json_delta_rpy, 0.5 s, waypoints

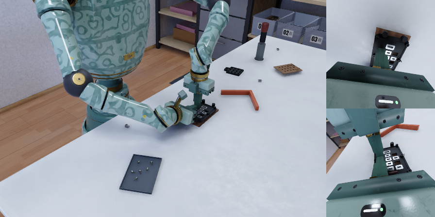R 449 46 788, -5 96 -29, 100 5 0, 0. L 447 77 787, 0 0 -100, 100 5 0, 0. Base. Camera 1016 -773 1446, -55 62 -55, 75 66 0

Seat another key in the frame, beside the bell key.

{"right": {"position": {"x": -0.5, "y": 2.6, "z": 4.8}, "rotation": {"roll": 0.1, "pitch": 0.0, "yaw": -0.1}}, "left": {"position": {"x": 0.5, "y": -1.7, "z": 5.4}, "rotation": {"roll": -0.3, "pitch": -0.1, "yaw": -0.1}}, "base": {"forward": 0.0, "left": 0.2, "turn_left": 0.0}}
